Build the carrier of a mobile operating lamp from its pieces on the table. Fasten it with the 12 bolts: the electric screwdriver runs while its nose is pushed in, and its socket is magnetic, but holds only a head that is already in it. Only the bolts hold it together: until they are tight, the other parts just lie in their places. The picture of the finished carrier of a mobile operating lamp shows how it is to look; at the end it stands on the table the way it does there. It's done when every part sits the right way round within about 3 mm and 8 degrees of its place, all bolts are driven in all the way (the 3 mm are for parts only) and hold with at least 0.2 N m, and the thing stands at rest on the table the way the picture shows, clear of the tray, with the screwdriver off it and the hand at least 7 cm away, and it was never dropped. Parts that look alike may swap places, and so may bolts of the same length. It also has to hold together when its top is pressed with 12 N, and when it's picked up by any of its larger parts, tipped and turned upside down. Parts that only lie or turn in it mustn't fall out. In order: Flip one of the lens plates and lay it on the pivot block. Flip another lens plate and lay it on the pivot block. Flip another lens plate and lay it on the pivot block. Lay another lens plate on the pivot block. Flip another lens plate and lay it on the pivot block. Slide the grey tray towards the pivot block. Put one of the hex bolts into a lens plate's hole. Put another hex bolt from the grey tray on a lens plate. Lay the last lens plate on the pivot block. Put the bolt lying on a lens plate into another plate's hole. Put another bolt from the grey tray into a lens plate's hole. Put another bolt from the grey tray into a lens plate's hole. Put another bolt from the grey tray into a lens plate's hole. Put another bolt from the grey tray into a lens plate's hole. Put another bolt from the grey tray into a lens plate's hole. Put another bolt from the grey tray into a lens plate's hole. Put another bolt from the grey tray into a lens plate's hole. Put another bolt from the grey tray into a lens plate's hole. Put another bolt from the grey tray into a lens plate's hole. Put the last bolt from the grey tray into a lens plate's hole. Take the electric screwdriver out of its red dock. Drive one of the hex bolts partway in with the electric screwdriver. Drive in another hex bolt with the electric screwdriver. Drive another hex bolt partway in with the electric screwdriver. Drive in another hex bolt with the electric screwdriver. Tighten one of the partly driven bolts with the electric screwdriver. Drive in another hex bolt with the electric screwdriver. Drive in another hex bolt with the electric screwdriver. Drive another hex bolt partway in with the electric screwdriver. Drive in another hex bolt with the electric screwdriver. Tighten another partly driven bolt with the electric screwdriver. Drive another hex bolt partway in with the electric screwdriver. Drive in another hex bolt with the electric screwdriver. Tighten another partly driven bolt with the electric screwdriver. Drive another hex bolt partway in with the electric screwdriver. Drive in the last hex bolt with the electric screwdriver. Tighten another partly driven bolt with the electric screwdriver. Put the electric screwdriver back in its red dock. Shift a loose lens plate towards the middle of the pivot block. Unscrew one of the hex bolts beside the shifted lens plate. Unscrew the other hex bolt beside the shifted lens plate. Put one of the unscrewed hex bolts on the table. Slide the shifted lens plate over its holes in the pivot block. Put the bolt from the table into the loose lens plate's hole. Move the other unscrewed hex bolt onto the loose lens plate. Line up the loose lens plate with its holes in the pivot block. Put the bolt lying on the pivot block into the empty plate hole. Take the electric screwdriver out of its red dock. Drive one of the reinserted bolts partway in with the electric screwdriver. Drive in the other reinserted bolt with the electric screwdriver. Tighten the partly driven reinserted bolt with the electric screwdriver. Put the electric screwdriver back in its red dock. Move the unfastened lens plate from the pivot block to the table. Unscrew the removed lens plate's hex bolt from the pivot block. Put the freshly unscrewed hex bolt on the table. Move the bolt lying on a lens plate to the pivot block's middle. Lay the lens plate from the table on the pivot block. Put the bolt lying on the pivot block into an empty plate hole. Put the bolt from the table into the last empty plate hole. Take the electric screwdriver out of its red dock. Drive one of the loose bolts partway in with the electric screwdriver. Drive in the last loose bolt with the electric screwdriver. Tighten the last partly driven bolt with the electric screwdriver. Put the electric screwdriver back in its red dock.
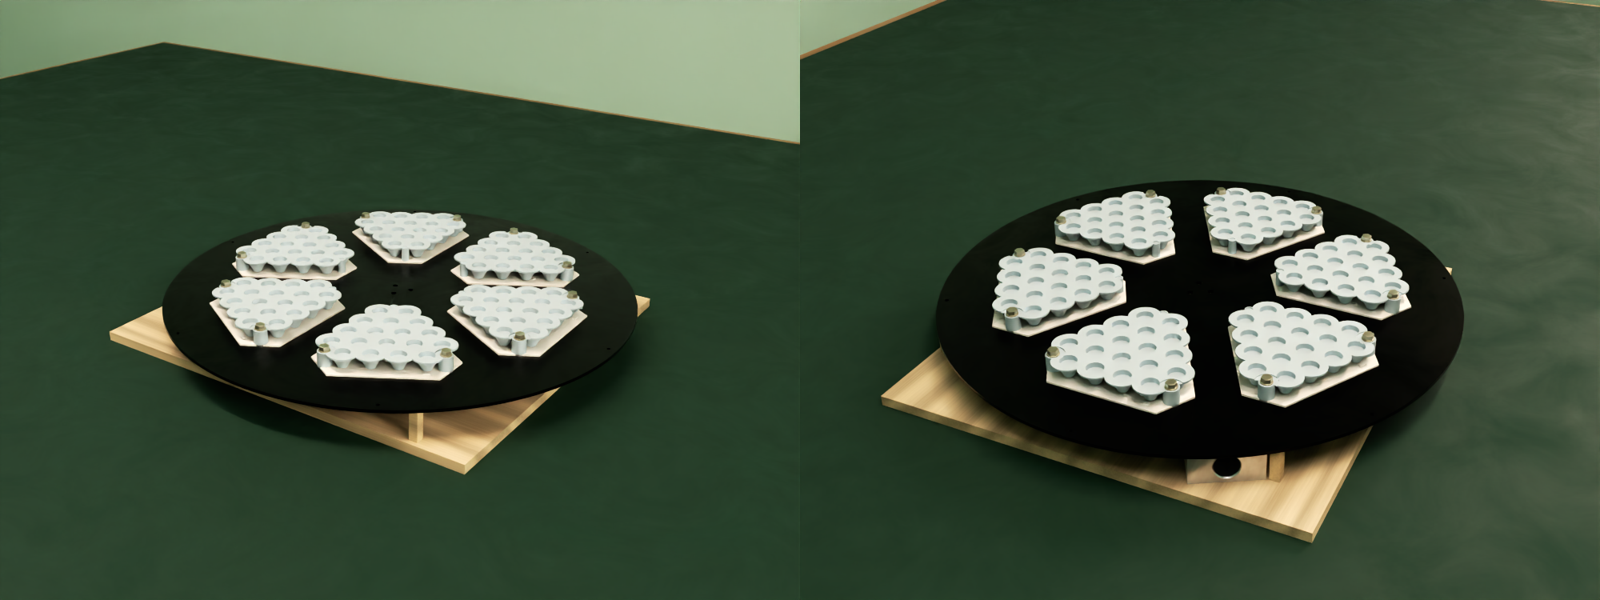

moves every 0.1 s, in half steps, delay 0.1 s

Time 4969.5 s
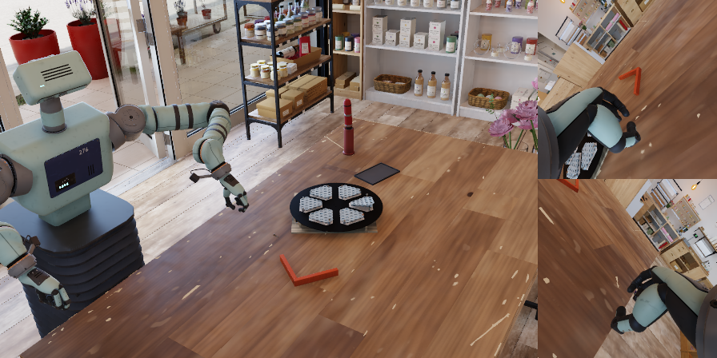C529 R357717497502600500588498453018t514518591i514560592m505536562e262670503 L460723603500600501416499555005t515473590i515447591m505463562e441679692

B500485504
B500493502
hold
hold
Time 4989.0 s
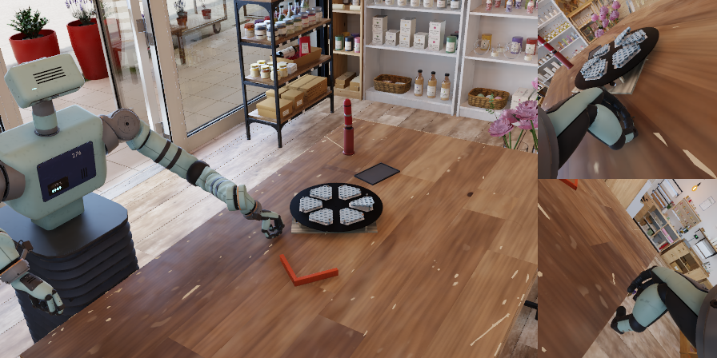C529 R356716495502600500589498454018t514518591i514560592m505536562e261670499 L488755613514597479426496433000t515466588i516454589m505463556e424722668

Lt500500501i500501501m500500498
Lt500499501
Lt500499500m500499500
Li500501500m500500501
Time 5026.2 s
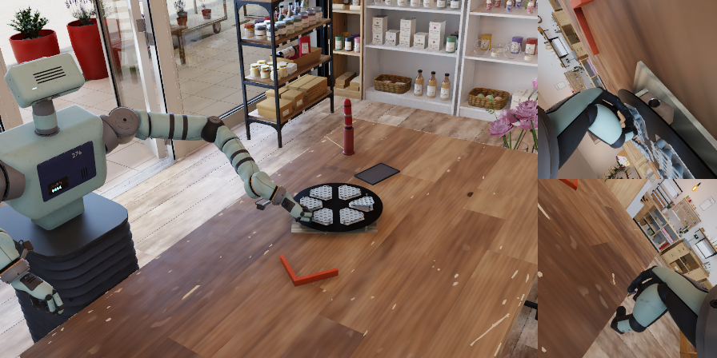C529 R356716495502600500589498454018t514518591i514560592m505536562e261670499 L519743623576547544458484590000t515465590i517455591m506463557e439689684

L499496501496500493500
L499496501494498491500
L499498501496498490500
L497498500494500489500
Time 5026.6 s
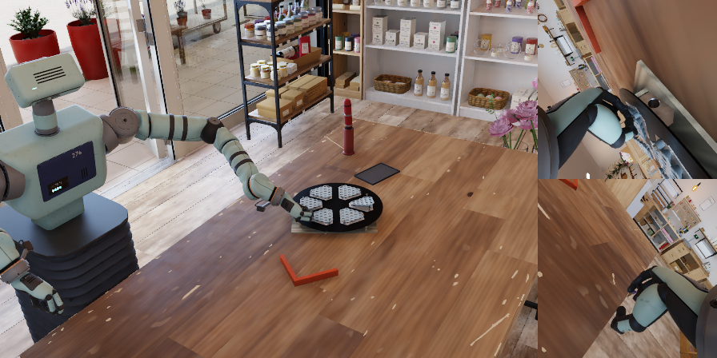C529 R356716495502600500589498454018t514518591i514560592m505536562e261670499 L519742623578545543457489590000t515465590i517455591m506463557e438691684

L496498501494500489500i500502499
L496498501496498490500
L497498503496498490500
L497498503496500490500
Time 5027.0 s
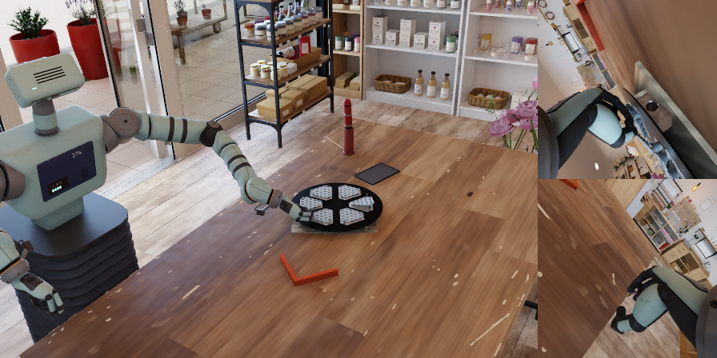C529 R356716495502600500589498453018t514518591i514560592m505536562e261670499 L518742623581540543455496589000t515465590i516455591m506463557e436695685

L497498503496500490500
hold
Lt500498499i500502499
L499496501499500499500
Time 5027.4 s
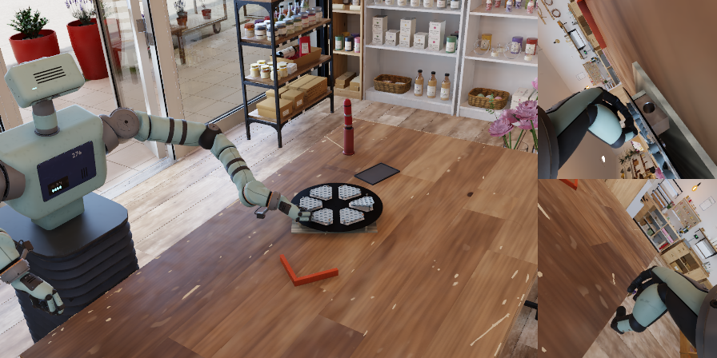C529 R356716495502600500589498454018t514518591i514560592m505536562e261670499 L518742623583536542455500589000t515465590i516455591m506463557e435696686

hold
hold
hold
hold
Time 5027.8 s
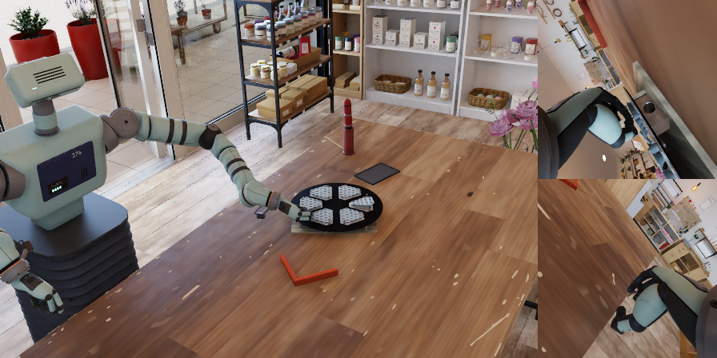C529 R356716495502600500589498454018t514518591i514560592m505536562e261670499 L518742623583536541455501589000t515465590i516455592m506463557e435696686

hold
hold
hold
hold
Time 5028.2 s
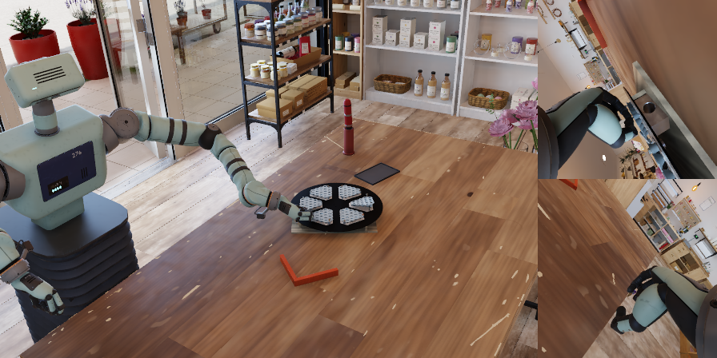C529 R356716495502600500589498454018t514518591i514560592m505536562e261670499 L518742623583536541455501589000t515465590i516455592m506463557e435696686

hold
hold
hold
hold
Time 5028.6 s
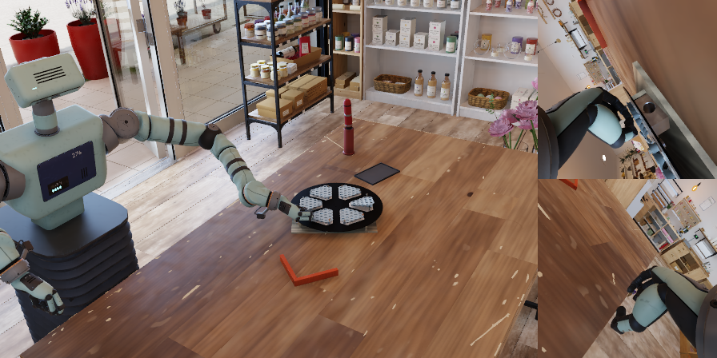C529 R356716495502600500589498454018t514518591i514560592m505536562e261670499 L518742623583536541455501589000t515465590i516455592m506463557e435696686

hold
hold
hold
hold
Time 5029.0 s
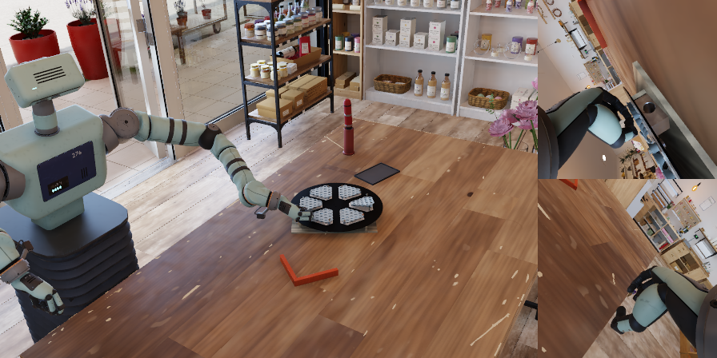C529 R356716495502600500589498454018t514518591i514560592m505536562e261670499 L518742623583536541455501589000t515465590i516455592m506463557e435696686

hold
hold
hold
hold
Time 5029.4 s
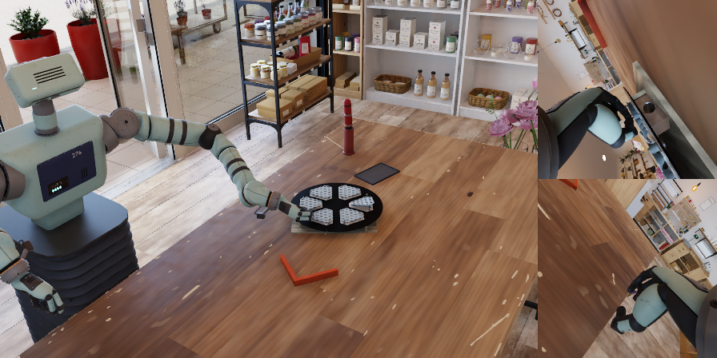C529 R356716495502600500589498454018t514518591i514560592m505536562e261670499 L518742623583536541455501589000t515465590i516455592m506463557e435696686

hold
hold
hold
hold
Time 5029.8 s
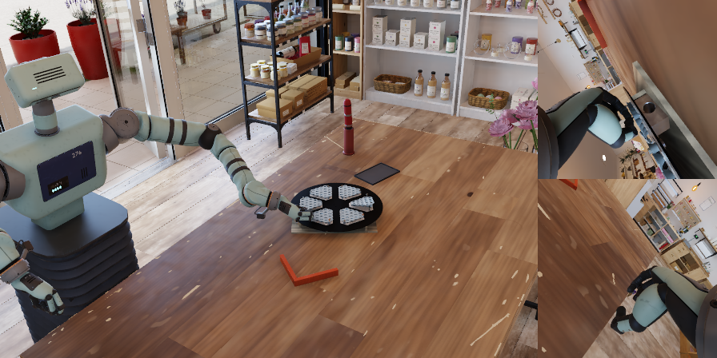C529 R356716495502600500589498453018t514518591i514560592m505536562e261670499 L518742623583536541455501589000t515465590i516455592m506463557e435696686

hold
hold
hold
hold
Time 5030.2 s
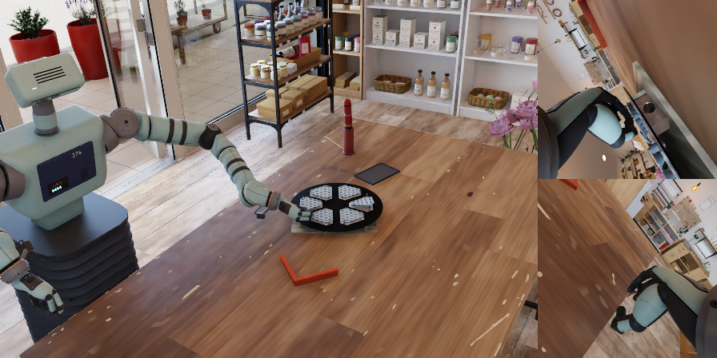C529 R356716495502600500589498454018t514518591i514560592m505536562e261670499 L518742623583536541455501589000t515465590i516455592m506463557e435696686

hold
hold
hold
hold
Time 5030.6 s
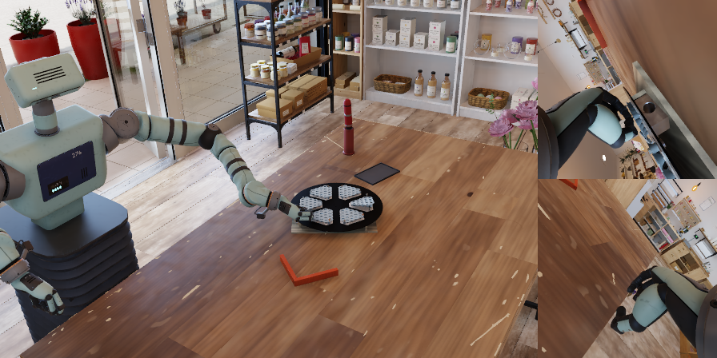C529 R356716495502600500589498454018t514518591i514560592m505536562e261670499 L518742623583536541455501589000t515465590i516455592m506463557e435696686

hold
hold
hold
hold
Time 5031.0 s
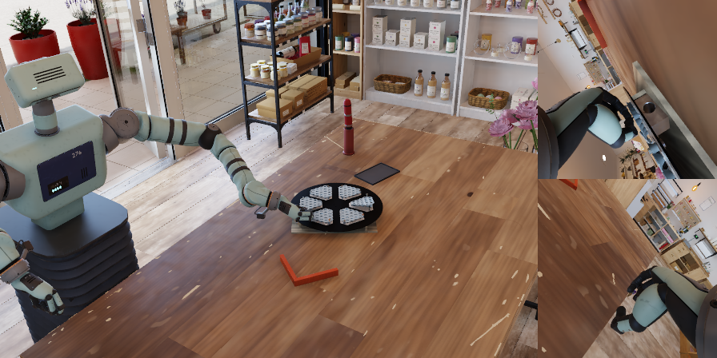C529 R356716495502600500589498454018t514518591i514560592m505536562e261670499 L518742623583536541455501589000t515465590i516455592m506463557e435696686

hold
hold
hold
hold
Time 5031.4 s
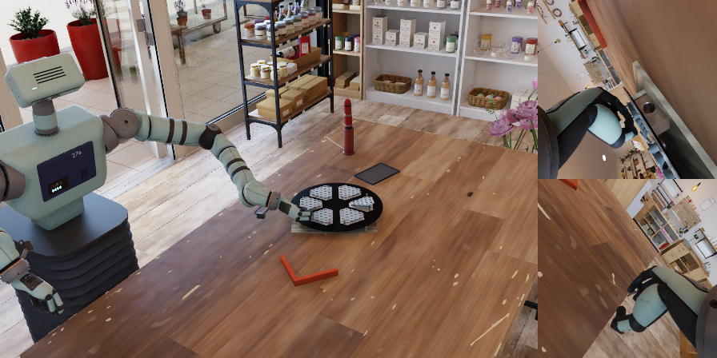C529 R356716495502600500589498453018t514518591i514560592m505536562e261670499 L518742623583536541455501589000t515465590i516455592m506463557e435696686

hold
hold
hold
hold
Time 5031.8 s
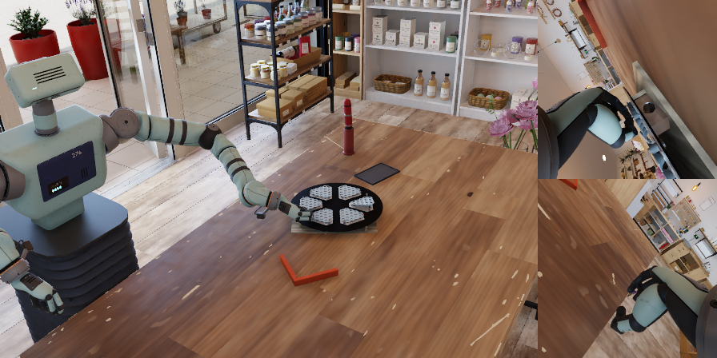C529 R356716495502600500589498454018t514518591i514560592m505536562e261670499 L518742623583536541455501589000t515465590i516455592m506463557e435696686

hold
hold
hold
hold
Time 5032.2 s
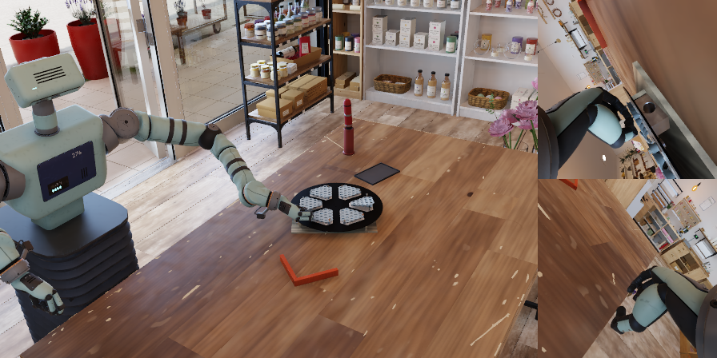C529 R356716495502600500589498454018t514518591i514560592m505536562e261670499 L518742623583536541455501589000t515465590i516455592m506463557e435696686

hold
hold
L497498500
hold
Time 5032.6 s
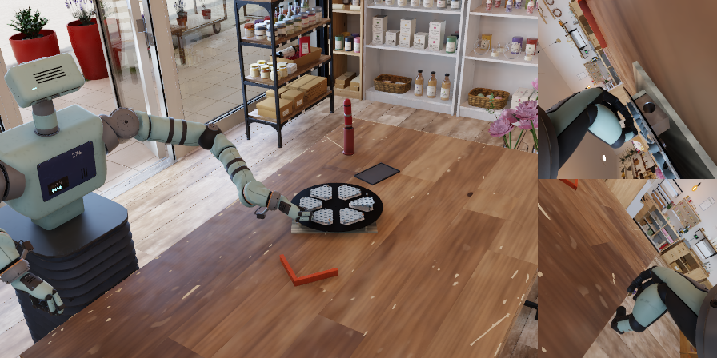C529 R356716495502600500589498454018t514518591i514560592m505536562e261670499 L518742623583536541455501589000t515465590i516455592m506463557e435697686

hold
Lt499499499
Lt500499500i500501500
Lt500501500i500499500
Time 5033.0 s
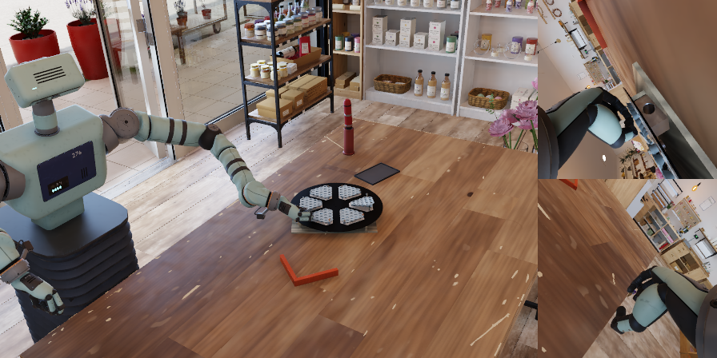C529 R356716495502600500589498454018t514518591i514560592m505536562e261670499 L518743623583536541455501589000t515465590i516455592m506463557e435697686

hold
Lt500502500i500498500
Lt500502500m500500502
Lt500502500m500500503
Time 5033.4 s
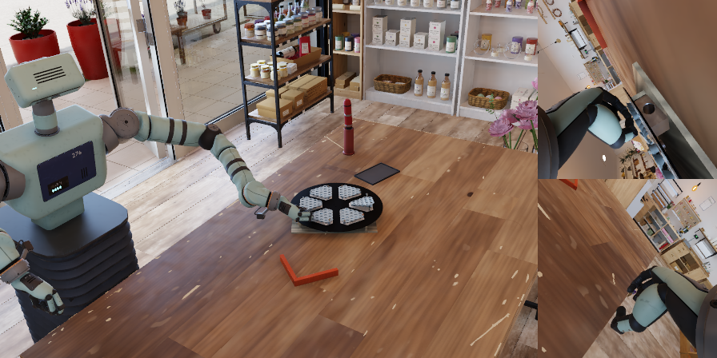C529 R356716495502600500589498454018t514518591i514560592m505536562e261670499 L518743623583536541455501589000t515467590i516454592m506463557e435697686

Lm500500504
Lt500501500
Lm500500502
hold
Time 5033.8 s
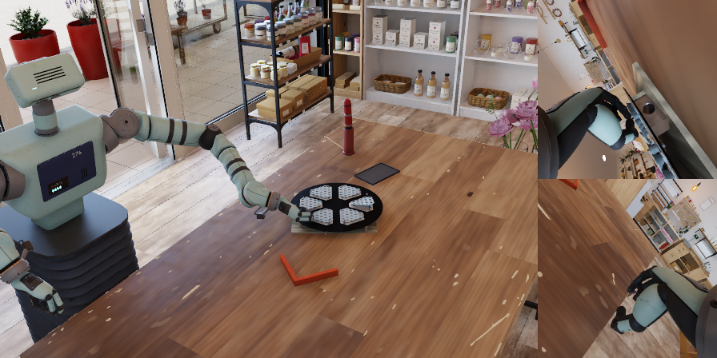C529 R356716495502600500589498454018t514518591i514560592m505536562e261670499 L518743623583536541455501589000t515468590i516453592m506463561e435697686

hold
hold
hold
hold
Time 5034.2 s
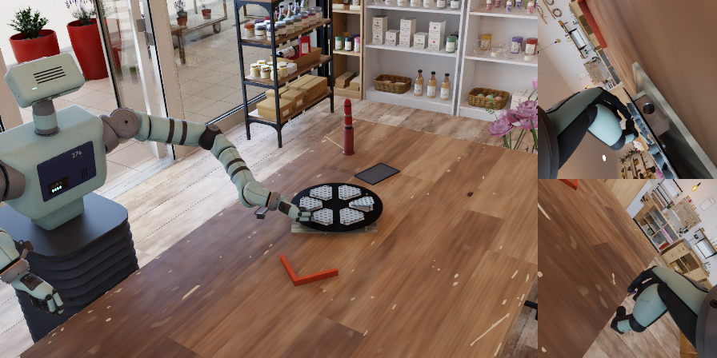C529 R356716495502600500589498454018t514518591i514560592m505536562e261670499 L518743623583536541455501589000t515468590i516453592m506463562e435697686

hold
hold
hold
hold
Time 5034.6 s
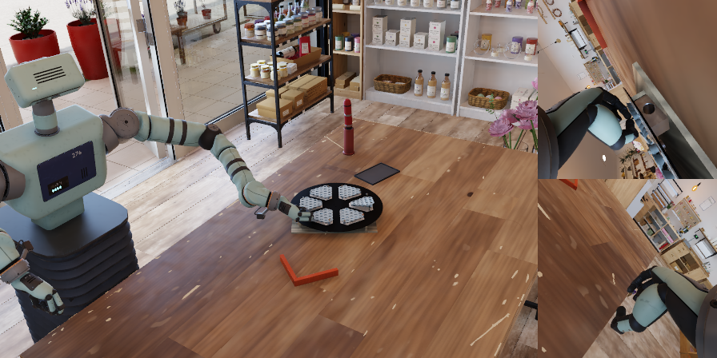C529 R356716495502600500589498454018t514518591i514560592m505536562e261670499 L518743623583536541455501589000t515468590i516453592m506463562e435697686

hold
hold
hold
hold
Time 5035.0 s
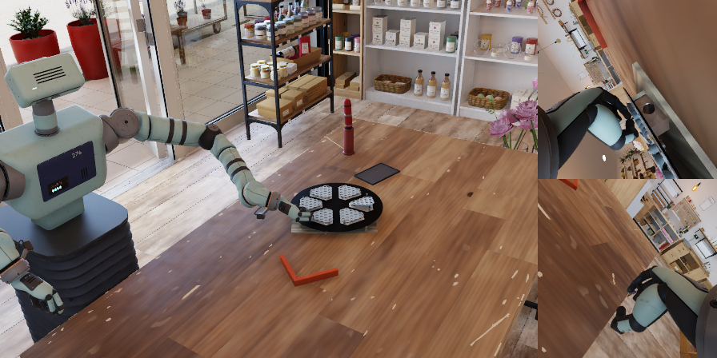C529 R356716495502600500589498454018t514518591i514560592m505536562e261670499 L518743623583536541455501589000t515468590i516453592m506463562e435697686

hold
hold
hold
hold
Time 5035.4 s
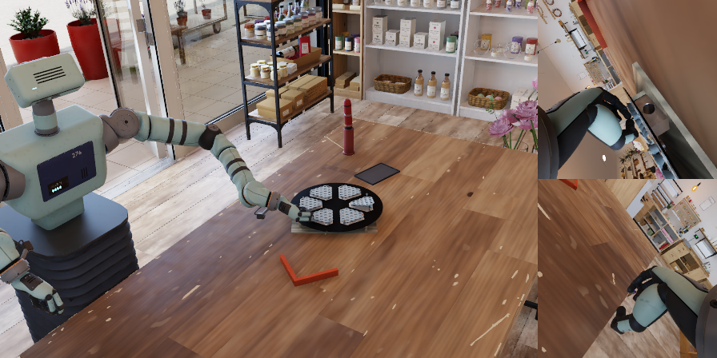C529 R356716495502600500589498454018t514518591i514560592m505536562e261670499 L518743623583536541455501589000t515468590i516453592m506463562e435697686

hold
hold
hold
hold
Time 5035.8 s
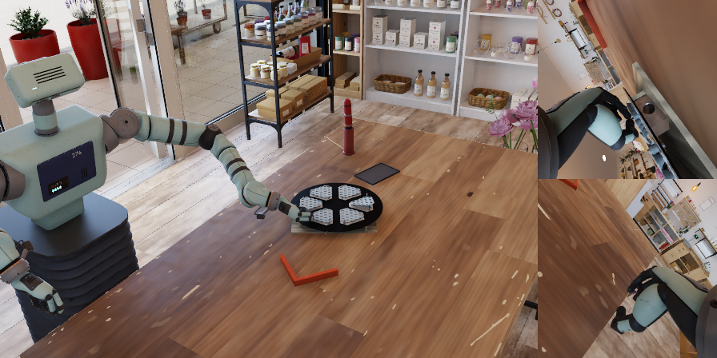C529 R356716495502600500589498454018t514518591i514560592m505536562e261670499 L518743623583536541455501589000t515468590i516453592m506463562e435697686

hold
hold
hold
hold
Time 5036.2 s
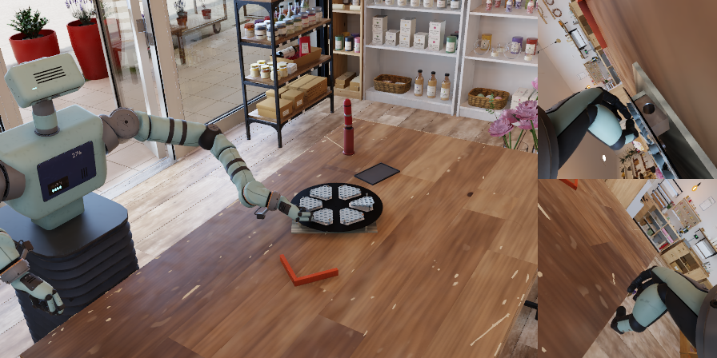C529 R356716495502600500589498454018t514518591i514560592m505536562e261670499 L518743623583536541455501589000t515468590i516453592m506463562e435697686

hold
hold
hold
hold
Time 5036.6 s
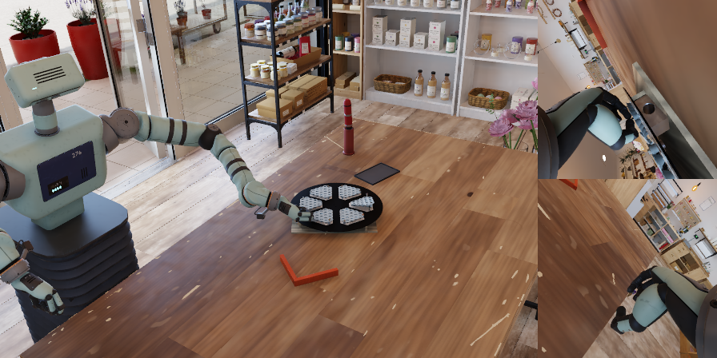C529 R356716495502600500589498454018t514518591i514560592m505536562e261670499 L518743623583536541455501589000t515468590i516453592m506463562e435697686

hold
hold
hold
hold
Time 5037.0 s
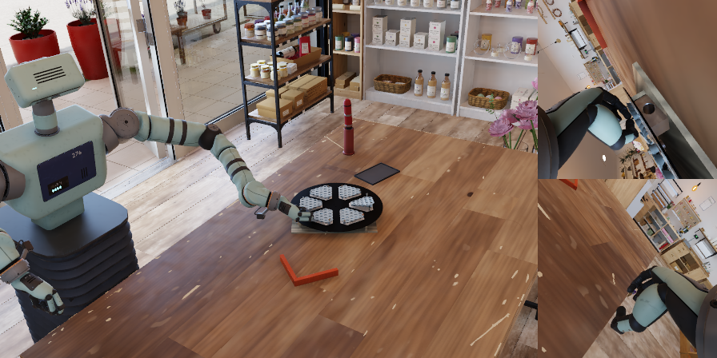C529 R356716495502600500589498454018t514518591i514560592m505536562e261670499 L518743623583536541455501589000t515468590i516453592m506463562e435697686

hold
hold
hold
hold
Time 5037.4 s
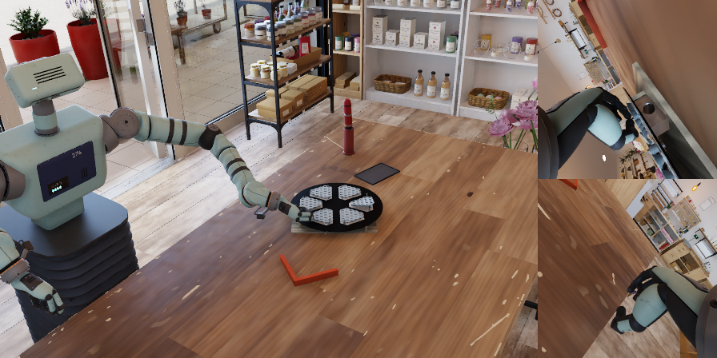C529 R356716495502600500589498454018t514518591i514560592m505536562e261670499 L518743623583536541455501589000t515468590i516453592m506463562e435697686

hold
hold
hold
hold
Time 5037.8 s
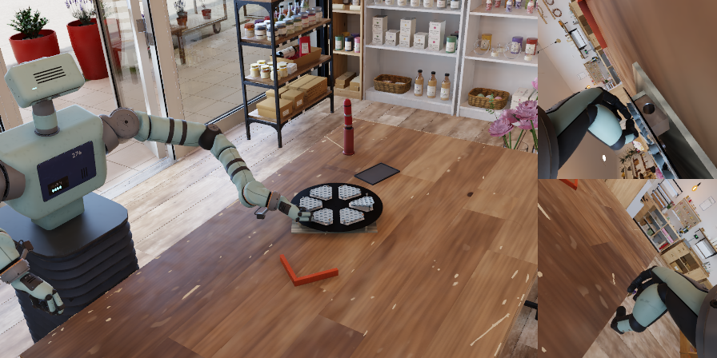C529 R356716495502600500589498454018t514518591i514560592m505536562e261670499 L518743623583536541455501589000t515468590i516453592m506463562e435697686

hold
hold
hold
hold
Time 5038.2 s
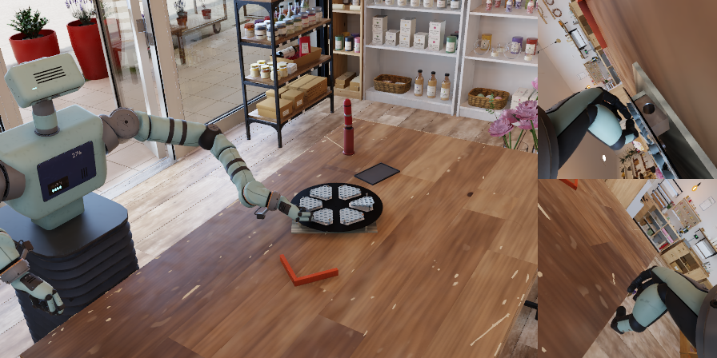C529 R356716495502600500589498454018t514518591i514560592m505536562e261670499 L518743623583536541455501589000t515468590i516453592m506463562e435697686

hold
hold
hold
hold
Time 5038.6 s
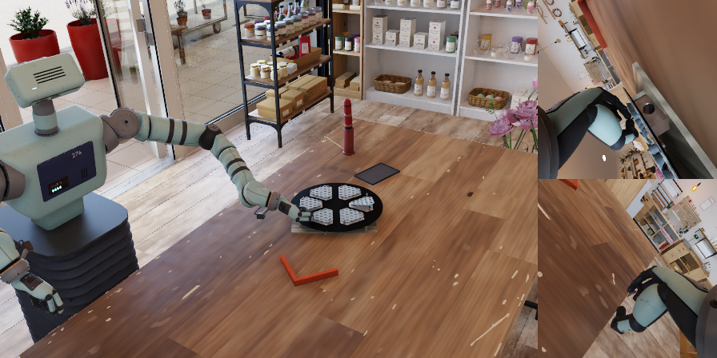C529 R356716495502600500589498454018t514518591i514560592m505536562e261670499 L518743623583536541455501589000t515468590i516453592m506463562e435697686

hold
hold
hold
hold
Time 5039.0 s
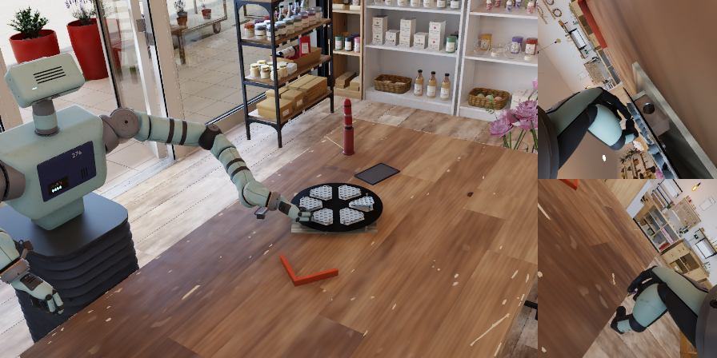C529 R356716495502600500589498453018t514518591i514560592m505536562e261670499 L518743623583536541455501589000t515468590i516453592m506463562e435697686

hold
Lt500505500i499495500
hold
hold
